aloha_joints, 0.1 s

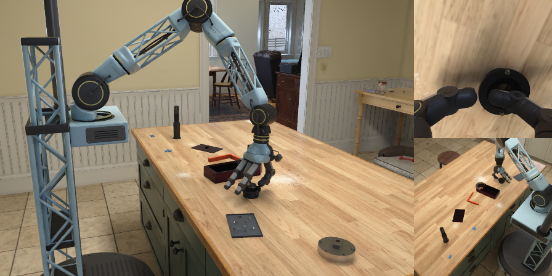R joints 6 51 -27 105 33 35 111, 627 -292 791, -7 -2 -100, -96 -29 7, 15, tips 0 -20 158, 30 125 157, 0 18 161, -30 124 157. Torso joints 506. Camera -14 -1526 1362, 32 91 -26, 94 -33 0
[0.099, 0.891, -0.472, 1.825, 0.568, 0.613, 1.944, 0.10, 0.000, -0.020, 0.158, 0.030, 0.125, 0.157, 0.000, 0.018, 0.161, -0.030, 0.124, 0.157, 0.506]

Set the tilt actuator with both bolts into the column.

[0.099, 0.891, -0.472, 1.824, 0.569, 0.613, 1.944, 0.02, 0.000, -0.015, 0.158, 0.030, 0.125, 0.157, 0.000, 0.012, 0.161, -0.030, 0.125, 0.157, 0.506]
